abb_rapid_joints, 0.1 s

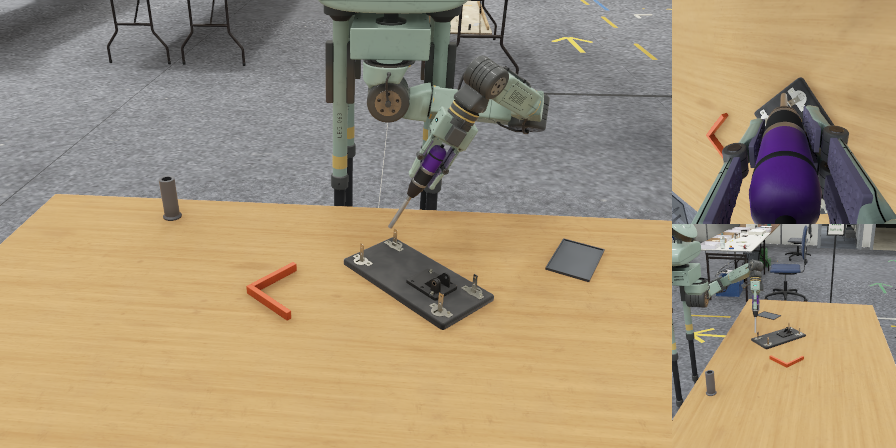R joints -91 83 61 125 -122 -97 -47, 543 91 190, 6 -47 -88, -8 88 -47, 36. Torso joints 604. Base. Camera 1822 23 788, -86 -9 -50, -10 100 -1
MoveAbsJ [-91.1,83.3,61.4,125.4,-122.0,-97.0,-47.2], vmax, fine, tool0;
g_MoveTo 35.6;
Set_torso [604.3];
Set_base [0.0,0.0,0.0];

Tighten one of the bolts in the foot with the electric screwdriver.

MoveAbsJ [-87.0,90.2,58.8,121.3,-123.2,-100.0,-49.2], vmax, fine, tool0;
g_MoveTo 20.4;
